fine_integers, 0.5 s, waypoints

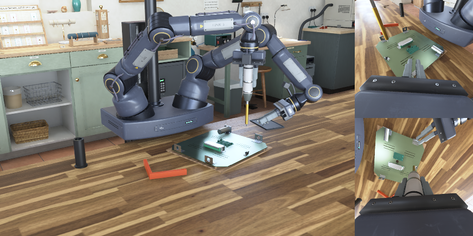R 480 124 286, -1 0 -100, 81 58 0, 35. L 444 240 111, -43 -77 -47, -85 52 -7, 9. Base. Camera 1547 -836 614, -81 50 -31, 53 85 -2
47966,12435,28577,-14330,-27871,-18,3499,44372,23960,11119,10061,-18802,6975,926,0,0,0

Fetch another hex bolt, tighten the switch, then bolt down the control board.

50105,10915,22348,-14331,-27883,-12,0,38898,31503,10408,8829,-22768,5343,963,26,-20,2
